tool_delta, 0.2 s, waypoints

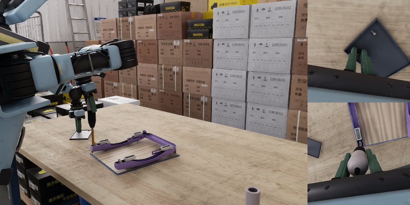R -278 302 1259, 17 98 12, 57 0 -82, 35. L -429 499 1575, 0 100 0, 54 0 -84, 11. Base. Camera 514, 0 22 98, 100 2 0

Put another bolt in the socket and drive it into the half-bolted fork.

R500500503500500500465 L500500501500501500500 B500500500
